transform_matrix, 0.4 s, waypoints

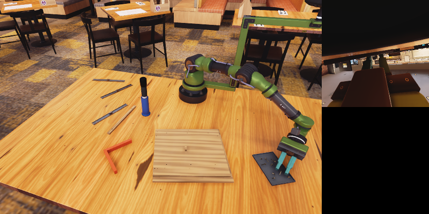R 435 442 21, 83 -32 -46, 36 93 0, 23. Camera 1059 164 720, -75 -26 -60, -31 95 -2
matrix: -0.432 0.364 0.825 0.435 0.169 0.931 -0.323 0.442 -0.886 0.000 -0.464 0.021; gripper: 0.023

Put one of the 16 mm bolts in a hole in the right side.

matrix: -0.434 0.365 0.824 0.435 0.169 0.931 -0.323 0.442 -0.885 0.000 -0.466 0.020; gripper: 0.000
